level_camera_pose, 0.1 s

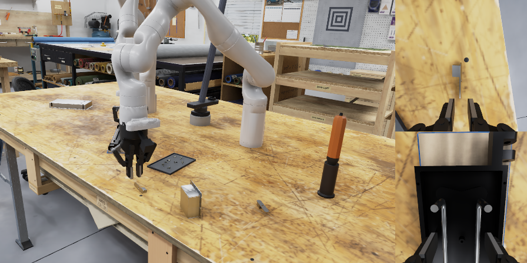R -246 390 1219, 0 100 0, -99 0 -10, 63. L -160 390 833, 0 100 0, -82 0 -57, 18. Camera 1203, 1 31 95, 100 -5 0
R438598555500600500401500490063 L460598458500600500418500443018

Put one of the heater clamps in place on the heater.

L460602458500600500417500444018
